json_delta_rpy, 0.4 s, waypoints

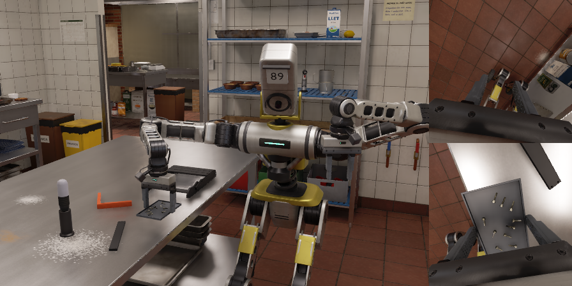R 404 -327 68, 0 0 -100, -1 -100 0, 96. L 337 264 237, 0 1 -100, 34 -94 -1, 50. Base. Camera 1643 419 653, -89 -38 -24, -39 92 -1

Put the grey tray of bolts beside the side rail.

{"right": {"position": {"x": -19.0, "y": -19.1, "z": 5.0}, "rotation": {"roll": 0.2, "pitch": 0.2, "yaw": 0.3}, "grip": 0.81}, "left": {"position": {"x": 12.5, "y": -16.4, "z": 0.0}, "rotation": {"roll": 0.0, "pitch": 0.2, "yaw": -2.8}, "grip": 0.44}, "base": {"forward": -0.4, "left": 0.0, "turn_left": -5.7}}
